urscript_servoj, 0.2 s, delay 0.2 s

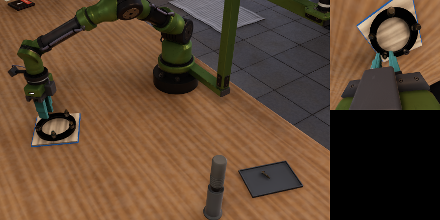R joints -26 51 -48 88 22 70 173, 479 -46 43, 1 0 -100, 71 70 0, 24. Camera 685 932 802, -44 -64 -63, -83 56 0
servoj([-0.4492, 0.8829, -0.8353, 1.5432, 0.3843, 1.2295, 3.0171])
rq_move(190)

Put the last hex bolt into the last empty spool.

servoj([-0.4577, 0.8832, -0.8497, 1.5415, 0.3853, 1.2418, 3.0105])
